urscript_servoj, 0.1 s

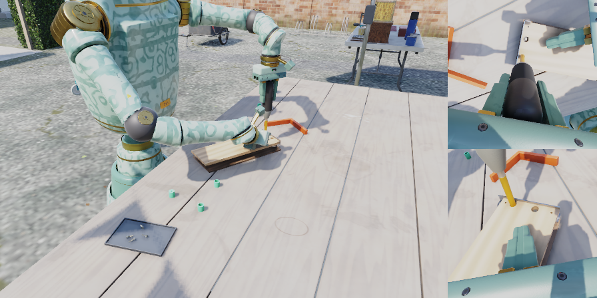R joints 50 12 -68 69 108 -47 127, 479 103 51, 3 85 -52, 100 -3 0, 0. L joints 87 40 -87 104 115 -107 63, 471 177 181, 0 0 -100, -58 -82 0, 36. Torso joints 329. Base. Camera 813 -886 577, -38 79 -48, 90 44 0
servoj([0.8674, 0.2150, -1.1927, 1.2067, 1.8869, -0.8215, 2.2169]) # right
rq_move(255) # right
servoj([1.5128, 0.7040, -1.5177, 1.8157, 2.0128, -1.8744, 1.0940]) # left
rq_move(172) # left
set_torso([0.329])
set_base([0.000, 0.000, 0.0000])

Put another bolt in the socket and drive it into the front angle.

servoj([0.8686, 0.2106, -1.2001, 1.1952, 1.8793, -0.8235, 2.2215]) # right
rq_move(254) # right
servoj([1.5246, 0.7077, -1.5157, 1.8197, 2.0288, -1.8794, 1.0957]) # left
rq_move(195) # left
set_base([0.000, 0.000, -0.0001])
